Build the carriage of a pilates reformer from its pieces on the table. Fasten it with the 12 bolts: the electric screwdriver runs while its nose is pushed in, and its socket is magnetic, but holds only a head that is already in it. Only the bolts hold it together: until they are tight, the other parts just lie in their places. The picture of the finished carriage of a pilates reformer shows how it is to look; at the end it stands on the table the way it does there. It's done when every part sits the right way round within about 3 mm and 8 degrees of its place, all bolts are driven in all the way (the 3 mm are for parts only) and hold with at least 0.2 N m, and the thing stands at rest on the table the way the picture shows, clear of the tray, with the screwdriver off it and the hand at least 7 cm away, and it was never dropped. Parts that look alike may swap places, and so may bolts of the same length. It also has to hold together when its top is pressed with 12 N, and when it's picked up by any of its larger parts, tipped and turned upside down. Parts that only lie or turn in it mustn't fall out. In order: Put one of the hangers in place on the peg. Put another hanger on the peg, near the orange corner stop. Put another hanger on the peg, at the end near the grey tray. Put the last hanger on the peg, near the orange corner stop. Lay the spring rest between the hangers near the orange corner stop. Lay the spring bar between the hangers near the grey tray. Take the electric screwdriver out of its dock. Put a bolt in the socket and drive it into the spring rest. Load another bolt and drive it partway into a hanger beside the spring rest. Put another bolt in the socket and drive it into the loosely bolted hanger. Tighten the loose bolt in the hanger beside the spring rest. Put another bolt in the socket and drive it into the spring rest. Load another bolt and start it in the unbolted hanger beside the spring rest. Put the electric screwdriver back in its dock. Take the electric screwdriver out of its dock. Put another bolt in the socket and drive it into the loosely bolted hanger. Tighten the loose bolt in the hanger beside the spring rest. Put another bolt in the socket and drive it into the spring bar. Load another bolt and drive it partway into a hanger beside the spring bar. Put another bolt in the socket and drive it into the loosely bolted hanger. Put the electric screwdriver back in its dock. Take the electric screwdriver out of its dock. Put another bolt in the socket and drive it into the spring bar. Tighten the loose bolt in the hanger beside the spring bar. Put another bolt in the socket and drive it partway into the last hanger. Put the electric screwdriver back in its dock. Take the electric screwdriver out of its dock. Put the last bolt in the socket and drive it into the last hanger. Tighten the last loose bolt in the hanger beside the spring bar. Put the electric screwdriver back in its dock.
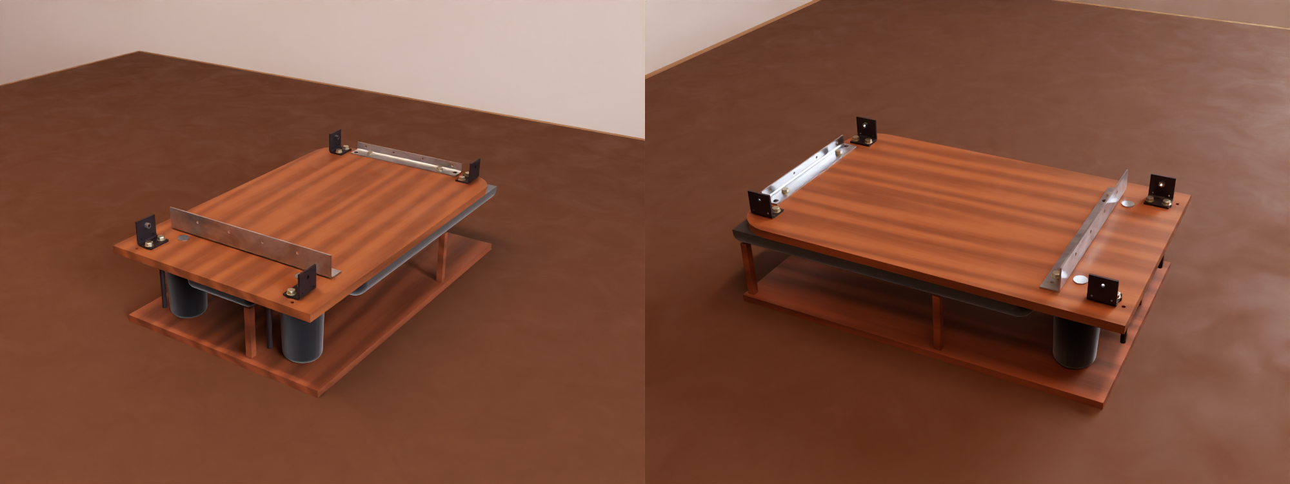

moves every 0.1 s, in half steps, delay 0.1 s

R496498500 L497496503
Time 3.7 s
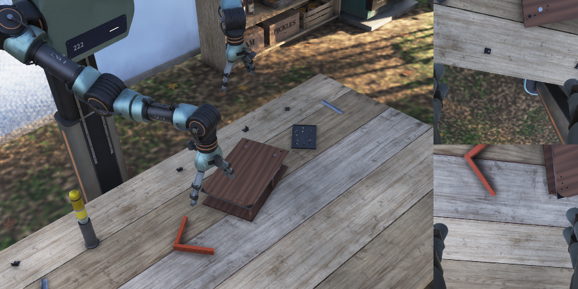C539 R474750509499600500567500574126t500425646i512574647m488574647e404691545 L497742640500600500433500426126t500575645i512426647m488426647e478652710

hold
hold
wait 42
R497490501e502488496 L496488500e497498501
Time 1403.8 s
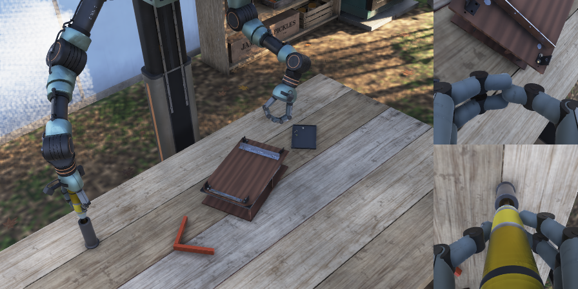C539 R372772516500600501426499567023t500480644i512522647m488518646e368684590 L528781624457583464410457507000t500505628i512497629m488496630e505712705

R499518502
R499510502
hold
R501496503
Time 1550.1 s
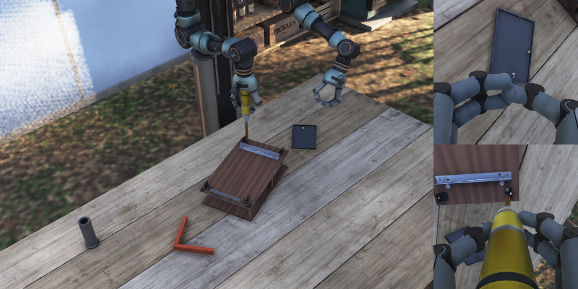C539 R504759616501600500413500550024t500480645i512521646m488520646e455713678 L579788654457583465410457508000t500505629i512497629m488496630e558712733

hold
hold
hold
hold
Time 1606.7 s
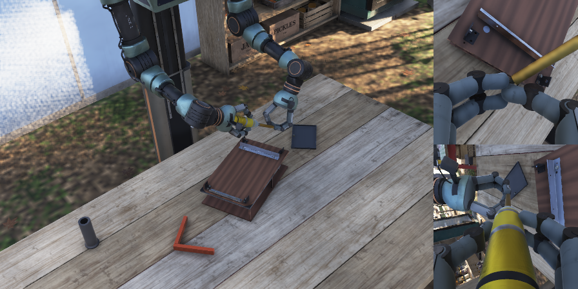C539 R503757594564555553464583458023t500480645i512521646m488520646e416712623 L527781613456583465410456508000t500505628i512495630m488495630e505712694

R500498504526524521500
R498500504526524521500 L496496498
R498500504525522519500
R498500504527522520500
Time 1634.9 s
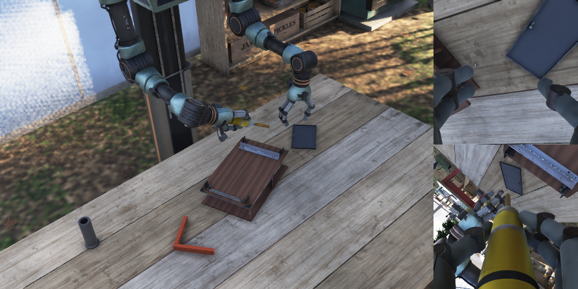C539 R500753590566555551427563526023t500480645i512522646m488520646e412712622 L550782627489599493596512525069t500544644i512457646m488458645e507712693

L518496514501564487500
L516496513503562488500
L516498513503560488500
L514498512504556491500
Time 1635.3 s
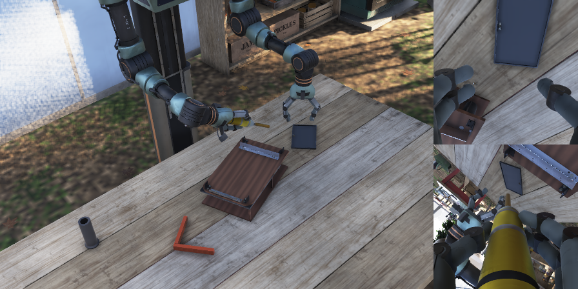C539 R500753590566555551427563526023t500480645i512522646m488520646e412712622 L554782629495600497598504483069t500544644i512457646m488458645e507712693

L510500508505544493500
L507502505502530494500
hold
L498498504500502500500
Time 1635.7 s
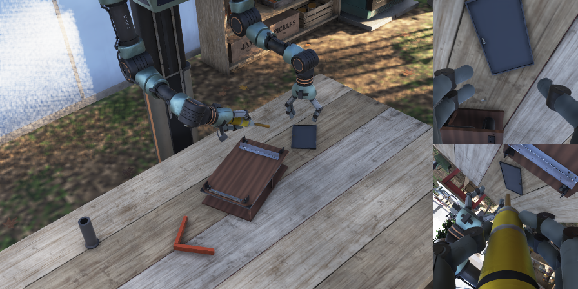C539 R500753590566555551427563526023t500480645i512522646m488520646e412712622 L557782631501600500587499450069t500544644i512457646m488458645e507712692

hold
hold
hold
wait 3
B500497500
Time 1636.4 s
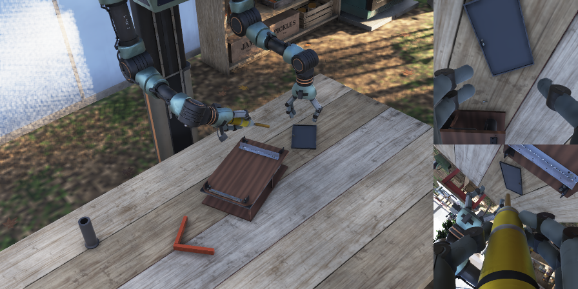C539 R500753590566555551427563526023t500480645i512522646m488520646e412712622 L557782631501600500587500450069t500544644i512457646m488458645e507712693

B500486500
B500470501
B500456501
B501448501
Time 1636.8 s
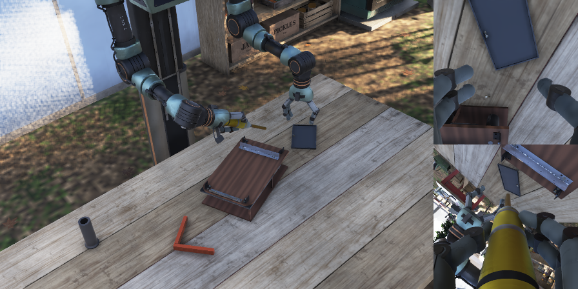C539 R493753584565556551426563525023t500480645i512522646m488520646e403712615 L549782625500600500587500450069t500544644i512457646m488458645e498712686

B501446501
B500452501
B500463501
B500480501
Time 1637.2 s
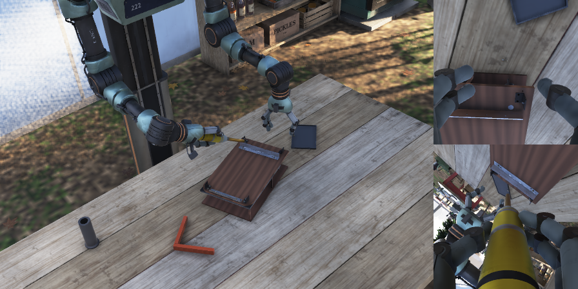C539 R474753568566555552427563526023t500480645i512522646m488520646e387712601 L530781610501600501587499451069t500544644i512457646m488458645e482712672

hold
hold
hold
hold
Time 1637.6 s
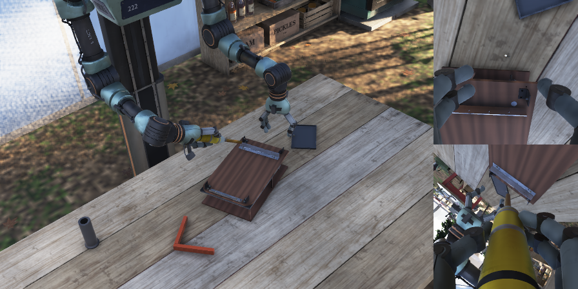C539 R476753570565556551426563525023t500480645i512522646m488520646e387712601 L532782612500600500587500451069t500544644i512457646m488458645e481712672

hold
hold
hold
hold
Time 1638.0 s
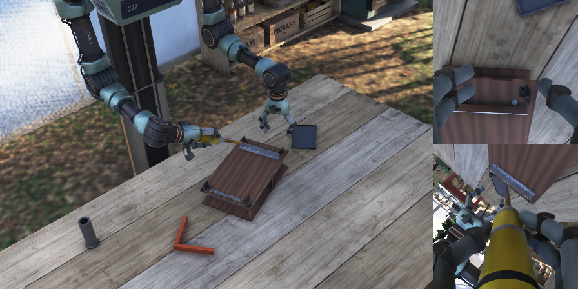C539 R474753569566555551427563525023t500480645i512522646m488520646e386712601 L531782610501600501587500451069t500544644i512457646m488458645e481712672

hold
hold
hold
hold
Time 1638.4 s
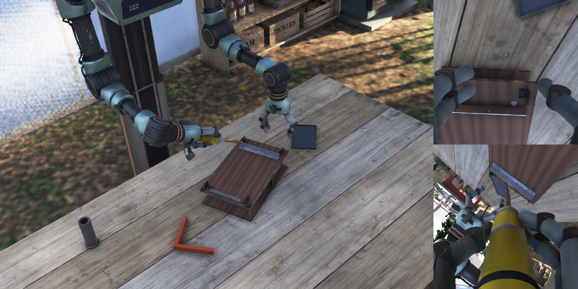C539 R475753569565556551427563525023t500480645i512522646m488520646e386712601 L531782611500600500587500451069t500544644i512457646m488458645e481712672

hold
hold
hold
hold
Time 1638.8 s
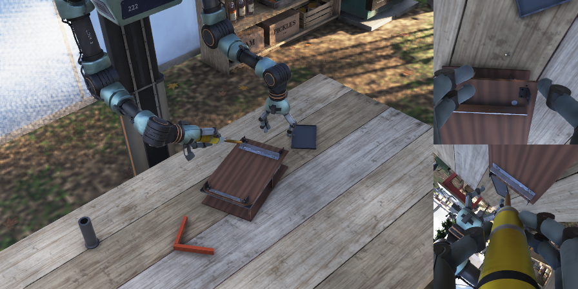C539 R474753569565555551427563525023t500480645i512522646m488520646e386712601 L531782611501600500587500451069t500544644i512457646m488458645e481712672

hold
hold
hold
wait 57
L497490501497494501500t500495494i500508489m500508489
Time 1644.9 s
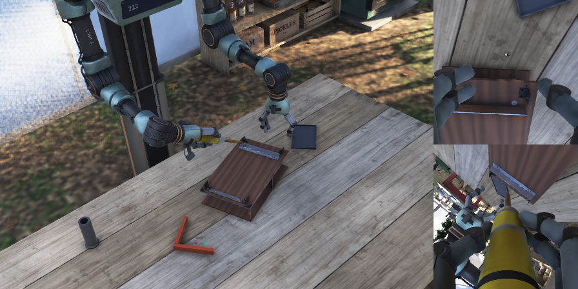C539 R474753569565555551427563525023t500480645i512522646m488520646e386712601 L531782611501600500587500451069t500544644i512457646m488458645e481712672

L496476498497484503500t500489489i500512485m500511485
L496472498494468504500t500488487i500511488m500510488
L495480496491450507500t500491491i500510494m500510494
L495490496489440511500i500509498m500510498
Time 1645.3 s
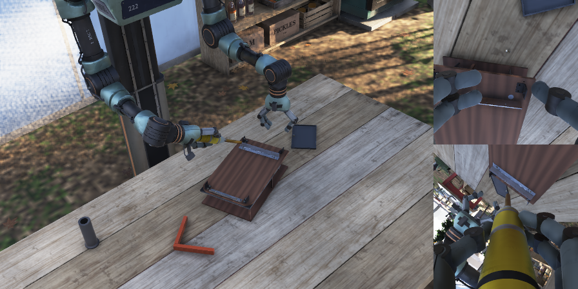C539 R474753569565555551427563525023t500480645i512522646m488520646e386712601 L531778610498600497595500468045t500532632i512470632m488470631e482712674

L496494494488436513500t500498498i500508499m500511499
L497498497490436513500t500496500m500505500
L496502498491436516500t500495500i500505500m500504500
L499504497491434516500t500493500
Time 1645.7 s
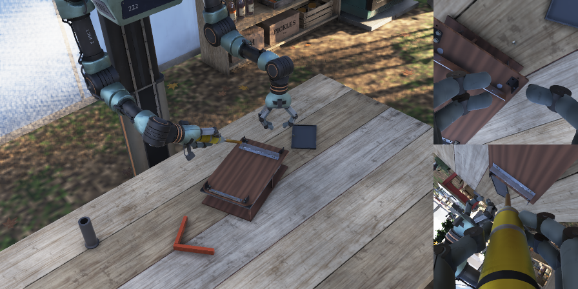C539 R474753569565555551427563525023t500480645i512522646m488520646e386712601 L530777609493599487598509515031t500527629i512479630m488480630e484712678

L499504497493434517500t500495500
L501504498492436518500t500496500
L502504501494436519500t500501500
L501506503494436519500t500499499i500502499m500502499
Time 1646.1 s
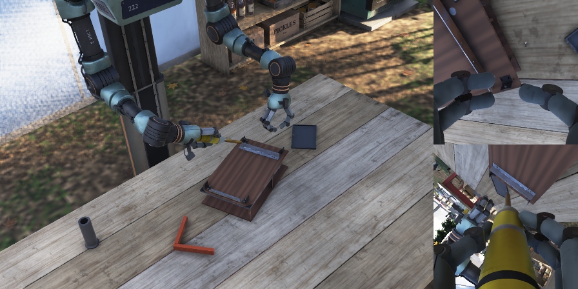C539 R474753569565555551427563525023t500480645i512522646m488520646e386712601 L530779608489597477578523559022t500521629i512482631m488482630e486711682

L503506503493434521500t500498499i500503499m500503499
L506506502495436522500
L507506503497436523500
L508510506496436524500t500499501i500498501m500498501
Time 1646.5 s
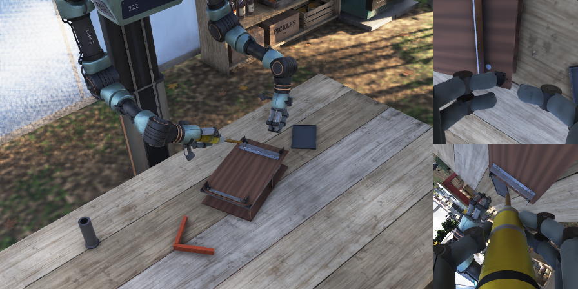C539 R474753569565555551427563525023t500480645i512522646m488520646e386712601 L531780608487594467536535587018t500520628i512484630m488484630e488711686

L508510506496438524500
L510512508496438524500
L510514508496438524500
L512516507496438524500
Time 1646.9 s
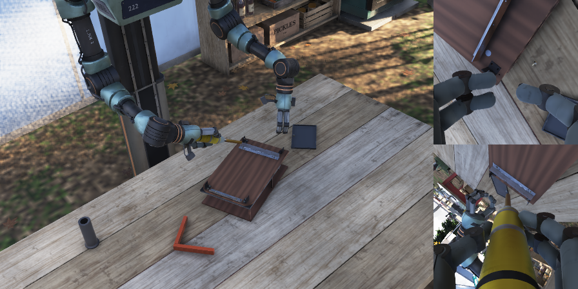C539 R474753569565555551427563525023t500480645i512522646m488520646e386712601 L534783609487590459484539591020t500519629i512482631m488482630e489710690

L514516508496440524500
L518520509497438527500
L519526512497438527500
L521536513496440526500
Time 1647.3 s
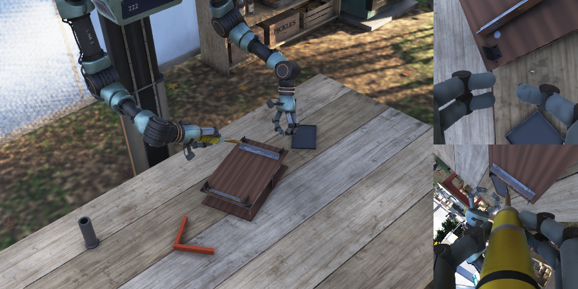C539 R474753569565556551427563525023t500480645i512522646m488520646e386712601 L538788610491587452438533571020t500519629i512482631m488482630e491710691

L521550513496442526500
L515552511496454520500
L508546508497474512500
L503530503500490504500
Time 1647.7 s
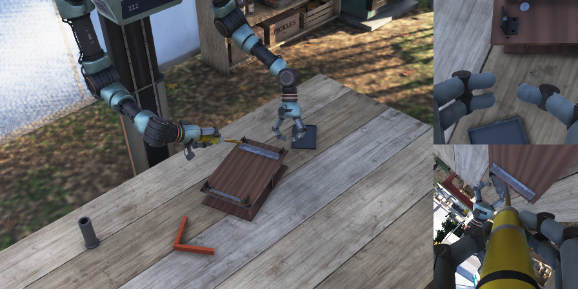C539 R474753569565556551427563525023t500480645i512522646m488520646e386712601 L542799612495584446411521541020t500519629i512482631m488482630e494709688

hold
L497500501500498500500
hold
hold
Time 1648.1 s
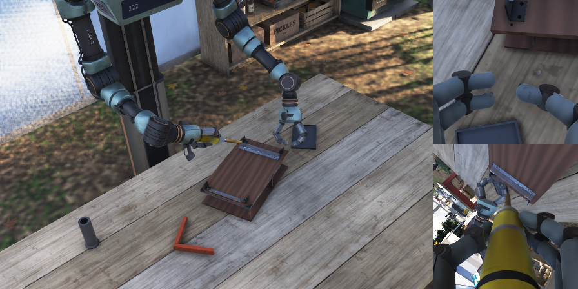C539 R474753569565556551427563525023t500480645i512522646m488520646e386712601 L542802612495584446410519539020t500519629i512482631m488482630e494709687

hold
hold
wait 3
L493504495
L487514484
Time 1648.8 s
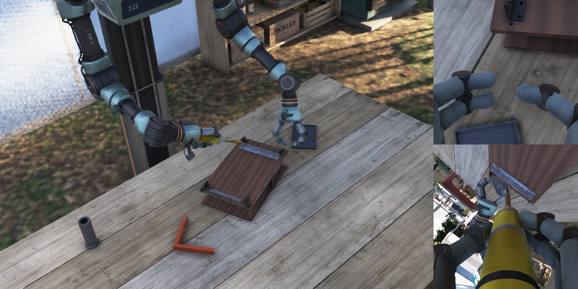C539 R474753569565556551427563525023t500480645i512522646m488520646e386712601 L542802612495584446410520539020t500519629i512482631m488482630e494709686

L484522476
L482526471
L482524471
L483524473
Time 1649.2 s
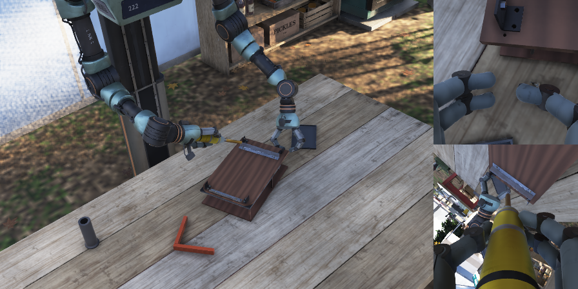C539 R474753569565556551427563525023t500480645i512522646m488520646e386712601 L539807607495584446410520539020t500519629i512482631m488482630e494709677

L486524481
L489522489
L497518501
L504510510
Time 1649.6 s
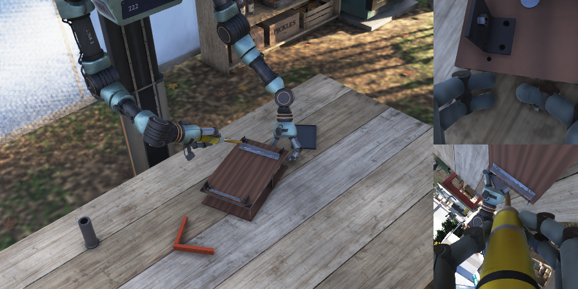C539 R474753569565556551427563525023t500480645i512522646m488520646e386712601 L536813603495584446410520539020t500519629i512482631m488482630e497707670

L508504516
L508502523
L509500525t500501501
L509500525
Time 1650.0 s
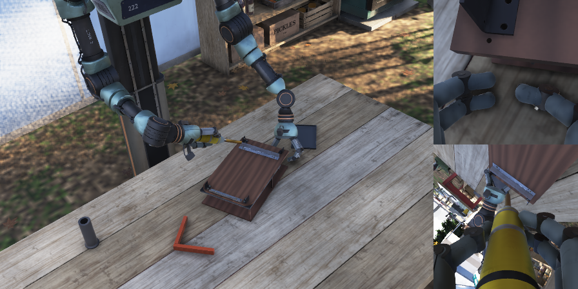C539 R474753569566555551427563525023t500480645i512522646m488520646e386712601 L538814606495584446410520539019t500518629i512482631m488482630e498707671

L510500524
L510500524t500502502
L507502525
L509502525
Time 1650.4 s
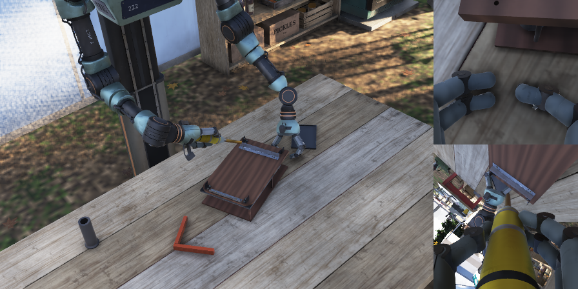C539 R474753569566555551427563525023t500480645i512522646m488520646e386712601 L541814610495584446410520539019t500518629i512482631m488482630e500707673

L507500525
L507496520
L503484514t500502502
L500470506t500502501
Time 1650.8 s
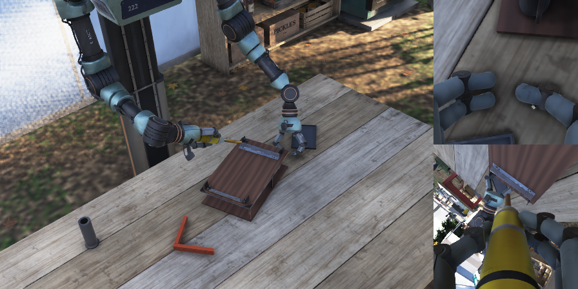C539 R474753569565555551427563525023t500480645i512522646m488520646e386712601 L543813613495584447410519539020t500519630i512482631m488482630e499707677

L497460501t500500499
L497460501t500499499
L496474500
L498488499
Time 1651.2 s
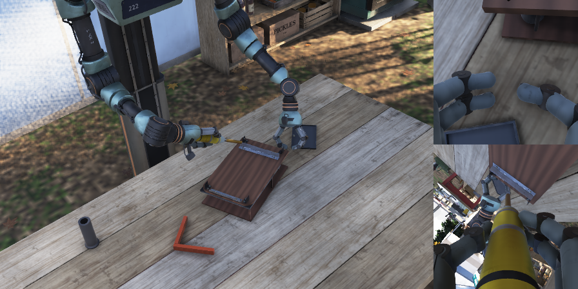C539 R474753569565555551427563525023t500480645i512522646m488520646e386712601 L543806614495584447410520539020t500520630i512482631m488482630e495709684

hold
hold
L497498501
hold
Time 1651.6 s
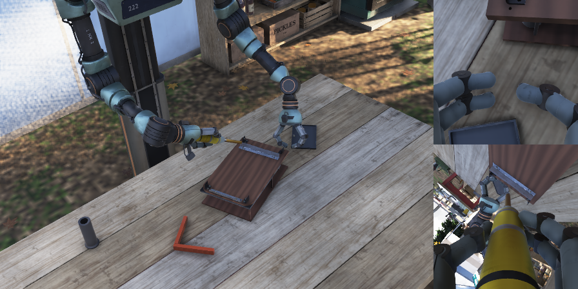C539 R475753569565556551427563525023t500480645i512522646m488520646e386712601 L543805614495584446410520539020t500519630i512482631m488482630e495709684

hold
hold
hold
hold
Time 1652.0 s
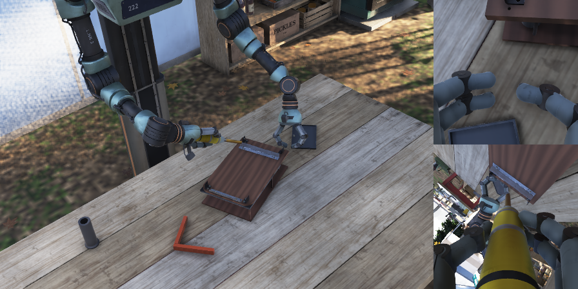C539 R474753569565556551427563525023t500480645i512522646m488520646e386712601 L543805614495584446410520539020t500519630i512482631m488482630e495709684

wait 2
L497496501500502500500t500497500i500503500m500503500
L495490502503508497500t500495500i500505500m500505500
L491484501506518492500t500495500i500505500
L486486503512530486500t500496500i500505500m500505500
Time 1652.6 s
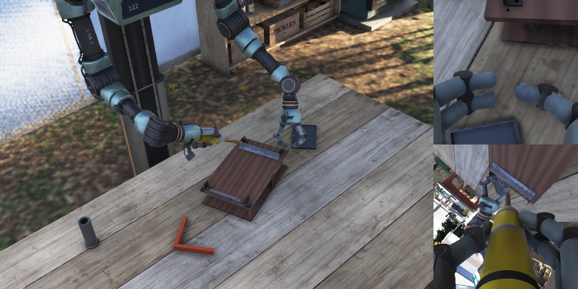C539 R474753569565556551427563525023t500480645i512522646m488520646e386712601 L542804614494585448412520543013t500516630i512485631m488485630e495709685

L483492504518542483500t500501500i500501500m500501500
L484496507520548482500t500499498i500502499m500502499
L488500508521550481500t500498498i500503499m500502499
L494502510521552481500
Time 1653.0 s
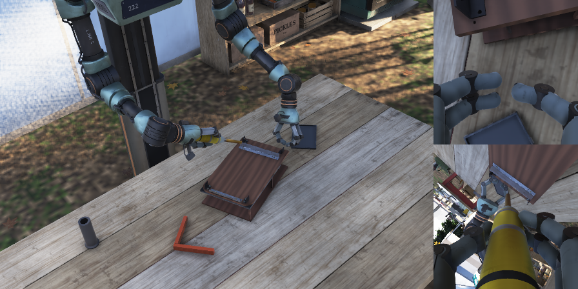C539 R474753569565556551427563525023t500480645i512522646m488520646e386712601 L539803615491592462434523571008t500514629i512488630m488488630e493710682

L495502511523552481500i500502499
L499504513525552482500t500498500m500502500
L501504513526552485500i500501500
L503508514526548485500t500500501i500498501m500499501
